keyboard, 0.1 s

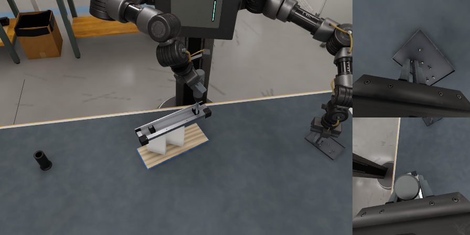R 88 751 741, 47 86 21, 41 -1 -91, 37. L 636 1084 730, 0 100 0, 94 0 -33, 9. Base. Camera 1099, 0 78 62, 100 -1 0

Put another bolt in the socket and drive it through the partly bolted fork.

R> f1 x10 L> f1
